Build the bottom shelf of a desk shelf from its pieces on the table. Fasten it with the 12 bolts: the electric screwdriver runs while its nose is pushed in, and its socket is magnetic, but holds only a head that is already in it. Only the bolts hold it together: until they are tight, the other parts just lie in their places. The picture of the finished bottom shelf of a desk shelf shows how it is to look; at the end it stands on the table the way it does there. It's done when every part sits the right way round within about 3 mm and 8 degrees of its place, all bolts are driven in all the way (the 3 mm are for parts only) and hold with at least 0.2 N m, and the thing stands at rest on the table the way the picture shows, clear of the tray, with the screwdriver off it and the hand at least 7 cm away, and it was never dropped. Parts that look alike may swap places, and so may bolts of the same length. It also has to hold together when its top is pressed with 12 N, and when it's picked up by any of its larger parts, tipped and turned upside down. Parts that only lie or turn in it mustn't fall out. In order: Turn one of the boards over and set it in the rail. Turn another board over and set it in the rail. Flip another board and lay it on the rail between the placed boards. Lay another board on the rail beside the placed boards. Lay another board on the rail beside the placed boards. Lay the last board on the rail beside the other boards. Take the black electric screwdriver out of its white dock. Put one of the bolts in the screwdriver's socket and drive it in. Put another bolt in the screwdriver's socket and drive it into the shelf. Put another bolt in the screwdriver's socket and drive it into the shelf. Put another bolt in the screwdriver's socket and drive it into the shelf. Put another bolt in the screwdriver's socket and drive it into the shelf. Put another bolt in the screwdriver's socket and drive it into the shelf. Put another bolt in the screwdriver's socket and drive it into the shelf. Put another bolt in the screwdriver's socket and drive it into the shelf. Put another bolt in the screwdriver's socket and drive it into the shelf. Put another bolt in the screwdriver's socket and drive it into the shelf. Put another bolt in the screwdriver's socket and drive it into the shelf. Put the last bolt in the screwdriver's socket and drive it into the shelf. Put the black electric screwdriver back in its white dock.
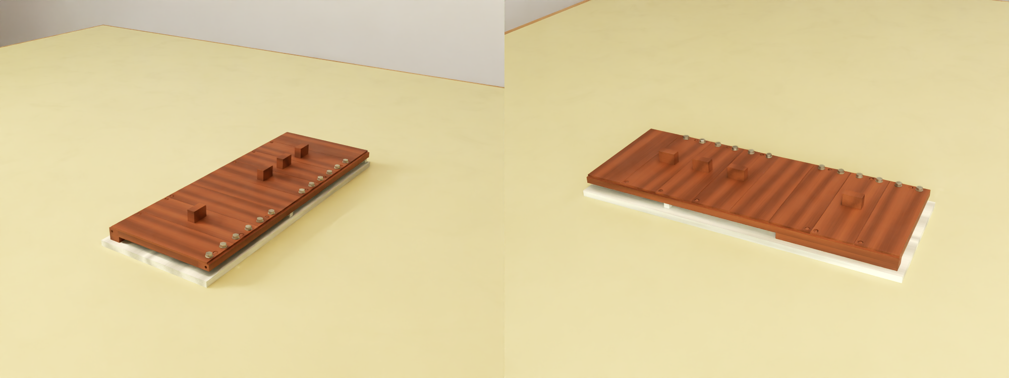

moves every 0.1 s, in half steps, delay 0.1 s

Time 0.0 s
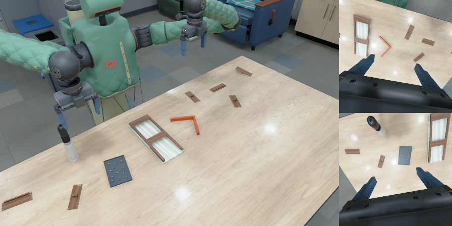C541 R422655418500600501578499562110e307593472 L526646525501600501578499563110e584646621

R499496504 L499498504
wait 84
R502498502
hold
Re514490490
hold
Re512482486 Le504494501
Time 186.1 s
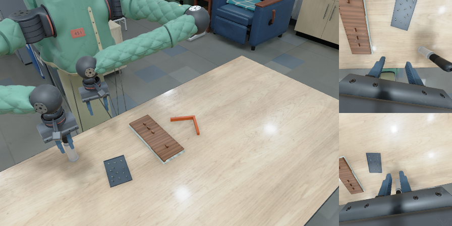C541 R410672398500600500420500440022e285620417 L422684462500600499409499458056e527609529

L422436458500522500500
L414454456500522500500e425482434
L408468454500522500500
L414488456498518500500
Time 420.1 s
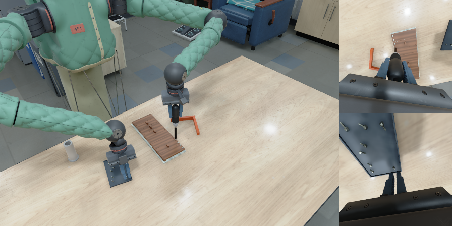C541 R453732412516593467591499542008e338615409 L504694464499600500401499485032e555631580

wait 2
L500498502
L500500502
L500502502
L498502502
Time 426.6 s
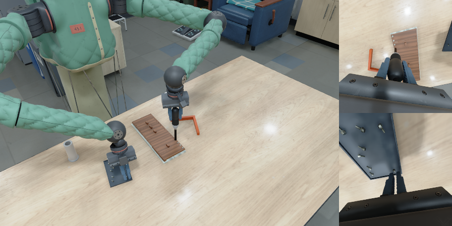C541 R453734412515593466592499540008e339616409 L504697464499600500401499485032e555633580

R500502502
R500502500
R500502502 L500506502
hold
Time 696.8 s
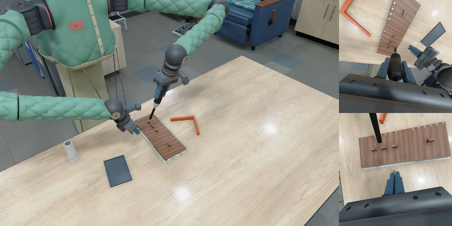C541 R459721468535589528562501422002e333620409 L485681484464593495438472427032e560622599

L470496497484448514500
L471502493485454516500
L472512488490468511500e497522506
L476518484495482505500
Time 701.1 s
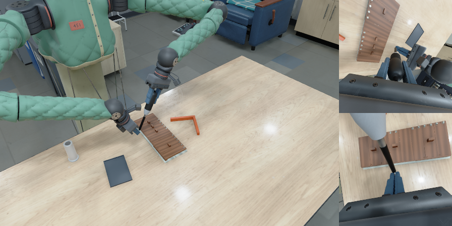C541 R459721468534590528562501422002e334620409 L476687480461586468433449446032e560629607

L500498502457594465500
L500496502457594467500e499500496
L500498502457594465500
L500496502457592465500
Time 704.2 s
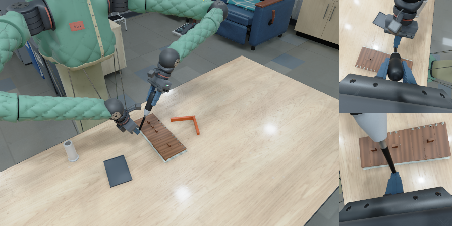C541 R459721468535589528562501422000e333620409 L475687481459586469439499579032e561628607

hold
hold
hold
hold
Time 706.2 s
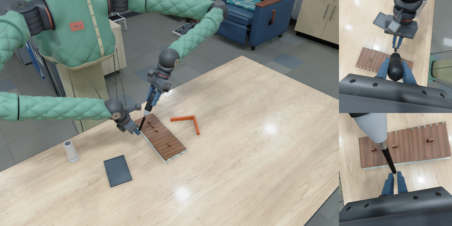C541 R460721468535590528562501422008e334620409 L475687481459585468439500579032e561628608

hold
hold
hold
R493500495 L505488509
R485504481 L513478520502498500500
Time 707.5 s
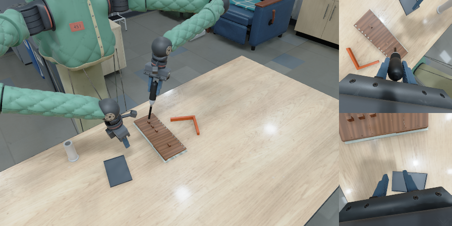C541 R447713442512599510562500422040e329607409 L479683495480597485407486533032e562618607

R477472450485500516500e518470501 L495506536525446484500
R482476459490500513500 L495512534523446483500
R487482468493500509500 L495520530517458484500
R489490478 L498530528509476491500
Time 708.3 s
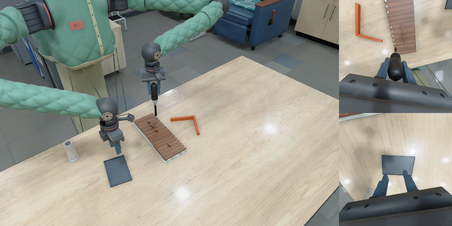C541 R442707428501600501562500422040e328599409 L479692505499600500401499485032e561617600

L498498502
L498496500
hold
hold
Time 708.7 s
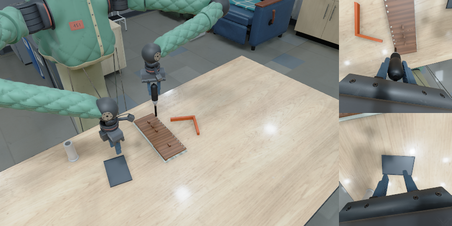C541 R442707428501600501562500422040e328599409 L479693505499600500401499485032e560618600

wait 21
L500496500
L500498500
L500500500
L500502502
L500502502
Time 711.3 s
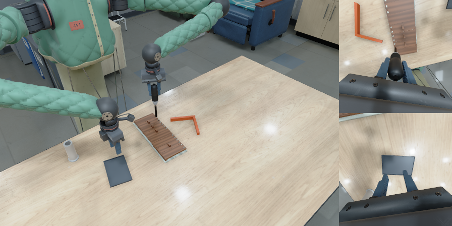C541 R442707428501600501562500422040e328599409 L479693505499600500401499485032e560618599

L498500502500500498500
L498498502
hold
hold
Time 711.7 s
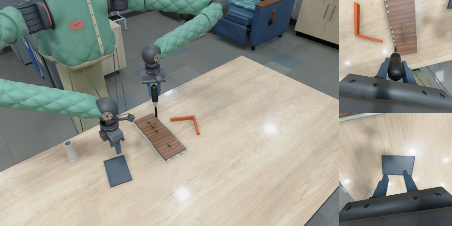C541 R442707428501600501562500422040e328599409 L479694505500600500401500485032e560619599

hold
hold
L500500502
L500502500
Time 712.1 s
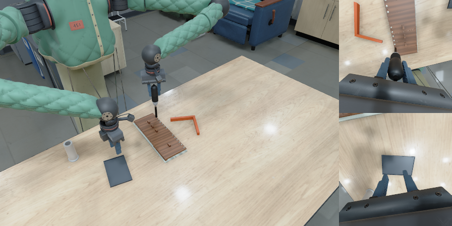C541 R442707428501600501562500422040e328599409 L479694505499600500401500485032e560619599

hold
hold
R500498502
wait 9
L498498502
hold
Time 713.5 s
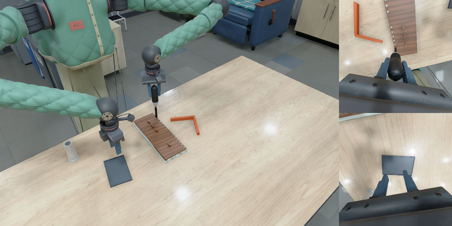C541 R442707428501600501562500422040e328599409 L479695505499600500401499485032e560619599

L496498501
hold
hold
L500496502
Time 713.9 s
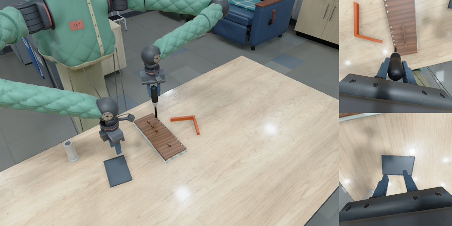C541 R442707428501600501562500422040e328599409 L479695505500600500401500485032e560619598

hold
L500496502
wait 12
L500498502
hold
hold
hold
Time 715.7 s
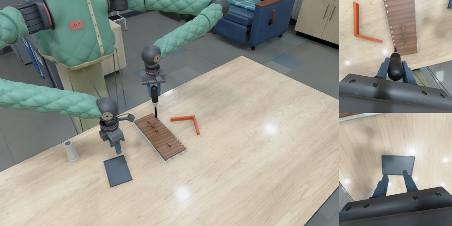C541 R442707428501600501562500422040e328599409 L479695505499600500401499485032e560619599

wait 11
L500500502
L500502502
L500504502
L500506502
L500506502
L500506502
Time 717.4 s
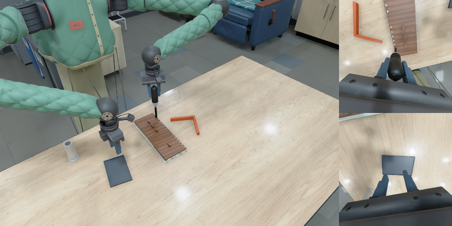C541 R442707428501600501562500422040e328599409 L479695505499600500401499485032e560620599

L500506502
hold
hold
hold
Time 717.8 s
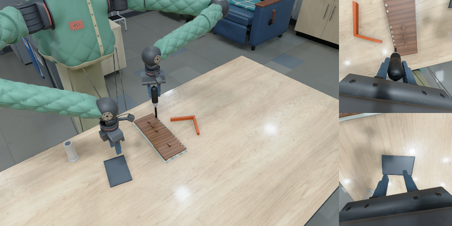C541 R442707428501600501562500422040e328599409 L479696505499600500401499485032e560620599

hold
L500506502
hold
hold
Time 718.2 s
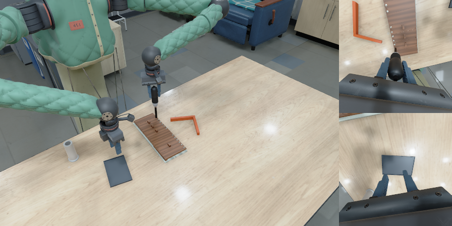C541 R442707428501600501562500422040e328599409 L479696505499600500401499485032e560620599

hold
L499504504
hold
hold
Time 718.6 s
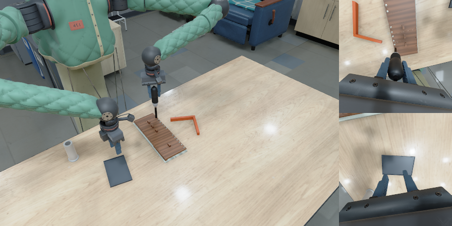C541 R442707428501600501562500422040e328599409 L479696505499600500401499485032e560620599

hold
L498506502
hold
hold
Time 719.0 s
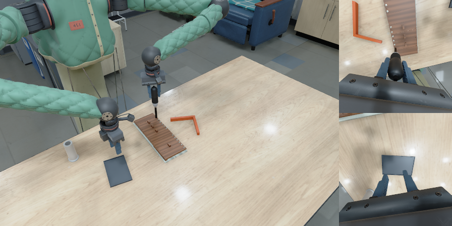C541 R442707428501600501562500422040e328599409 L479696505500600500401500485032e560620599

hold
hold
L500504502
hold
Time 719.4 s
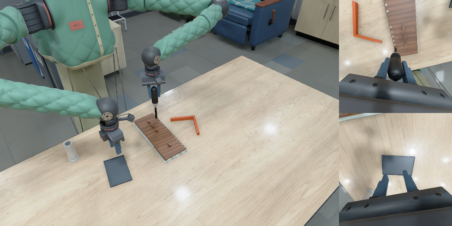C541 R442707428501600501562500422040e328599409 L479696505500600500401500485032e560620598

L500506502
hold
hold
hold
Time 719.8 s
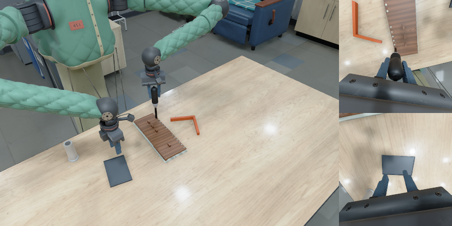C541 R442707428501600501562500422040e328599409 L479696505500600500401500485032e560620599

hold
hold
hold
hold
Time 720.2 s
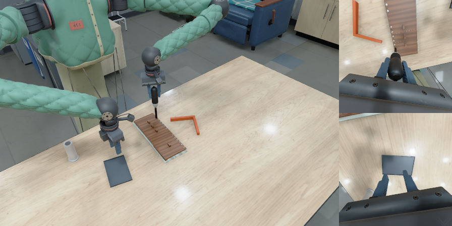C541 R442707428501600501562500422040e328599409 L479697505500600500401500484032e560620599

hold
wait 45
L500502502
L500496502
L502492498502500500500
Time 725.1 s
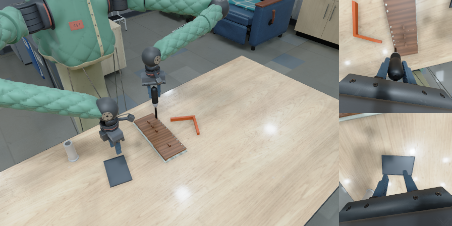C541 R442707428501600501562500422040e328599409 L479696505500600500401500485032e560620599

L508494487509500505500
L516498476517500511500
L521500469522500514500
L523502467522500516500
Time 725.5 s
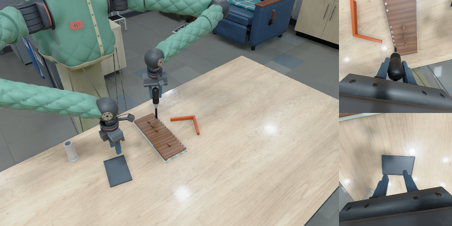C541 R442707428501600501562500422040e328599409 L480696503496600506401497485032e560620596

L524504465522500516500e491508456
L521506467522500516500
L519508470520500515500
L516508474520500515500
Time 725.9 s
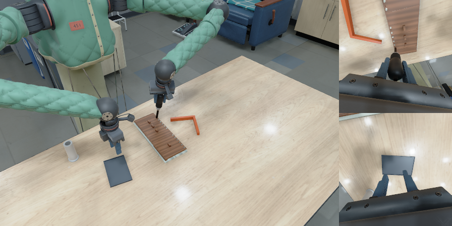C541 R442707428501600501562500422040e328599409 L486698495482594528402486483032e558622587

L516508476518498513500
L513506482515498510500
L507494491
L503484496502500502500
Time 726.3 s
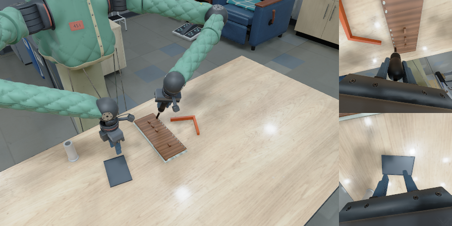C541 R442707428501600501562500422040e328599409 L489700489473587541404479480032e555625580

L500476500
L500478500
L500486500
L500494502502500500500
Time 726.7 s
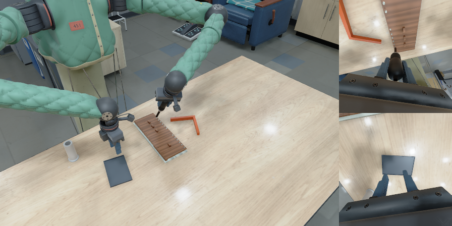C541 R442707428501600500562500422040e328599409 L489697488472587541404479480032e555624580

L500496502
hold
hold
hold
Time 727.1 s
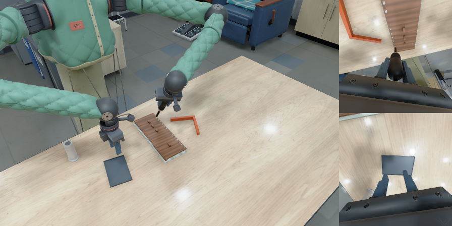C541 R442707428501600501562500422040e328599409 L490696488472586542404479480032e555624579

hold
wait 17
R502490498 L498488500
R508474489 L497470495
R516456476 L484456487498500500500
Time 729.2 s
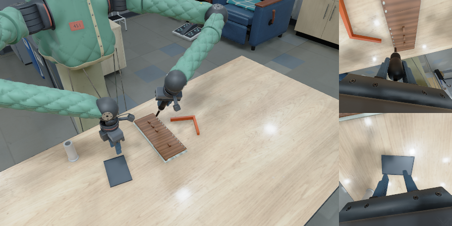C541 R443706428501600501562500422040e328598409 L489695488472586542404479480032e555623579

R522438465 L459448478496500497500e488478460
R526424460 L434446470493502495500
R527418456 L418448465489502492500
R525424457 L412452466489500492500
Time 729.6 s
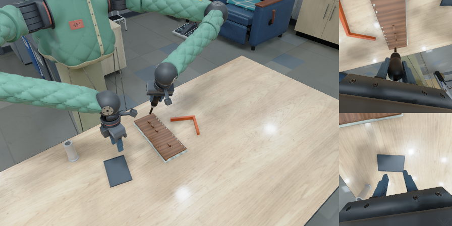C541 R448692419501600501562500422040e328593409 L479685482475589538404481481032e554618573

R526426462 L410450468487500492500
R523436467e528478504 L408452468487500492500
R518448474 L408452466487500492500e465472428
R515456480e524492502 L408452466487500492500
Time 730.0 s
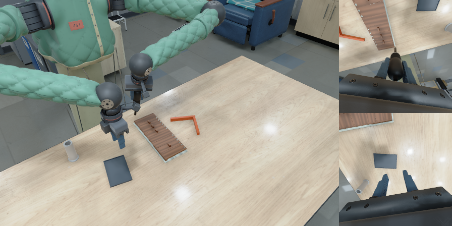C541 R453678411501600501562500422040e330587410 L460675475481593530403485483032e548613560

R512464486 L404452467485500492500e457470425
R505482493 L406462469487500492500
R505484497 L408456466487500492500
L404466465485500492500
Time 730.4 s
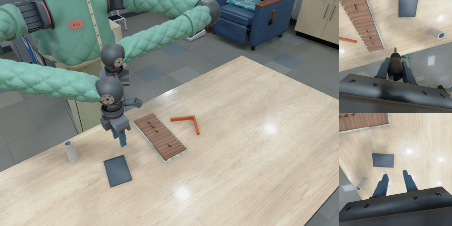C541 R455672407501600501562500422040e331584411 L439666467487597520402490484032e539606544

L403472463485500492500
L401480462487500492500
L401486462487500492500e425480424
L399490462485500492500
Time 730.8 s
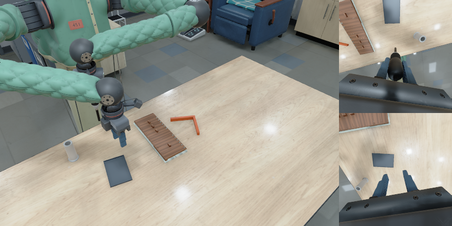C541 R455673407501600501562500422040e332584411 L421662460493599512401495485032e526600528

R499496504 L403492463485500492500
L409490462489500494500
L415496463492500497500
L431500463
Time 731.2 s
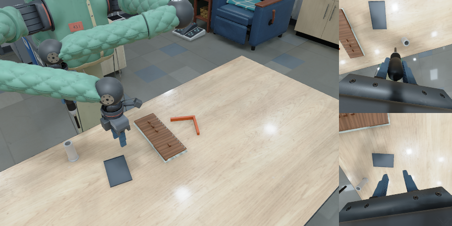C541 R455672407501600501562500422040e332585411 L399661451499600502401499485032e508595513

L442508467498500500500
L461516476
R501496504 L478526486
L492522497
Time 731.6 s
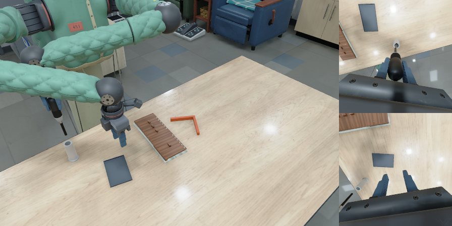C541 R455673407501600501562500422040e332585411 L385664443500600501401500485032e496596504

L499510504
hold
hold
hold
